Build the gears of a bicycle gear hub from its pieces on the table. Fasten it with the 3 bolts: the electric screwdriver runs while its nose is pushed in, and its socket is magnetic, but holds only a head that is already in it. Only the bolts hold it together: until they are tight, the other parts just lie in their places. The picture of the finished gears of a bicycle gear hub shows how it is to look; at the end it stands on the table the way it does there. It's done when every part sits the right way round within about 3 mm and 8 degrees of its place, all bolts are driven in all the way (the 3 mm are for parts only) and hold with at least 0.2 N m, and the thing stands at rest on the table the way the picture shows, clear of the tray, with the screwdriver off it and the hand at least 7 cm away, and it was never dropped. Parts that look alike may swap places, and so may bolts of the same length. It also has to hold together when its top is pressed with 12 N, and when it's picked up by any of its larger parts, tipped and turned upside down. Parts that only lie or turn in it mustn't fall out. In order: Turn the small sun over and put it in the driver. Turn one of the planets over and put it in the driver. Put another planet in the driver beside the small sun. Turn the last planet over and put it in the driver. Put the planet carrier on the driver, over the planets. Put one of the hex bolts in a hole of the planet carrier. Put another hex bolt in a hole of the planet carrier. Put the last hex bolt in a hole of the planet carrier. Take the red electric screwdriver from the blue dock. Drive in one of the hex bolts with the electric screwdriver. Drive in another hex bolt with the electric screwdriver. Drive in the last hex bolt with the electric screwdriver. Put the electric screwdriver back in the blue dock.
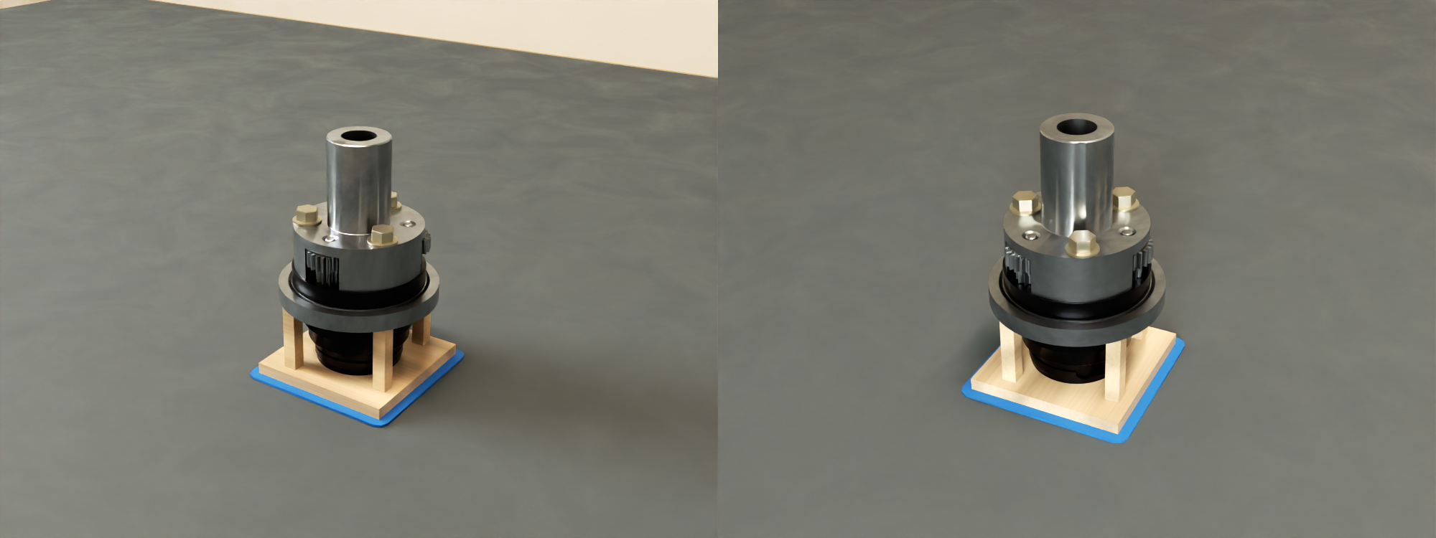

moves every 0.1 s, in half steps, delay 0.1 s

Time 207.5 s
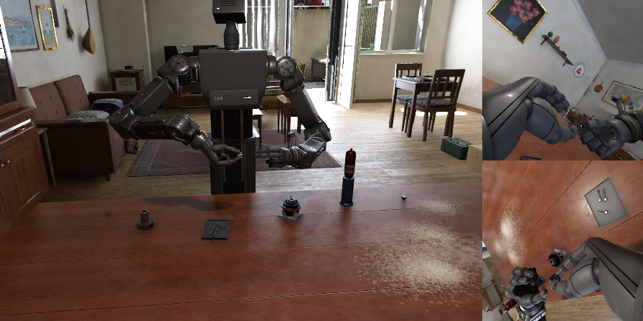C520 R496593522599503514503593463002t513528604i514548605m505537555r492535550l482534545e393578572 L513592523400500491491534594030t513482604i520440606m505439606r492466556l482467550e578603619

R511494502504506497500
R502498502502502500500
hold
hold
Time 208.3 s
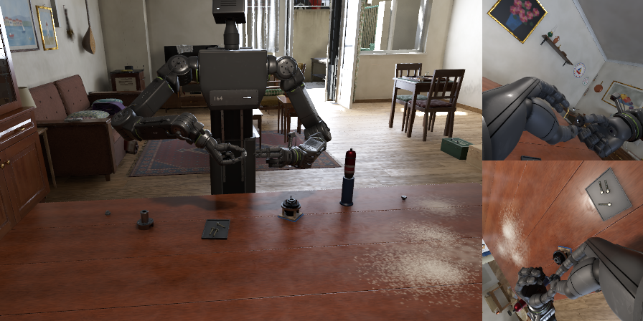C520 R499592521600500509503594466002t513528604i513548605m505537555r492535550l482534545e395579571 L513592523400500491491534594030t513482604i520440606m505439606r492466556l482467550e578603619

Ri501495498
hold
hold
Rt501505498
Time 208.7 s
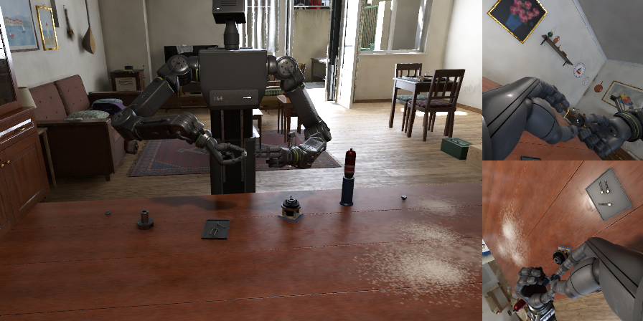C520 R499592521600500509503594466002t513528604i514548605m505537555r492535550l482534545e395579571 L513592523400500491491534594030t513482604i520440606m505439606r492466556l482467550e578603619

hold
hold
hold
hold
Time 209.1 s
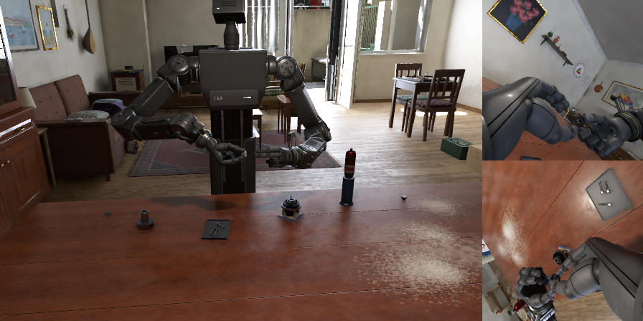C520 R499592521600500509503594466002t513528604i514548605m505537555r492535550l482534545e395579571 L513592523400500491491534594030t513482604i520440606m505439606r492466556l482467550e578603619

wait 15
Rt500505499
L498498502
L494498501
L486496500
L478496500
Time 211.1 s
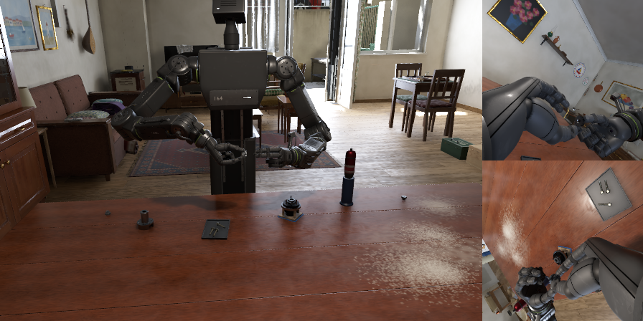C520 R499592521600500509503594466002t513528604i514548605m505537555r492535550l482534545e395579571 L512592523400500491491534594030t513482604i520440606m505439606r492466556l482467550e578603619

L471496499
L467498499
L469498499
L473498498
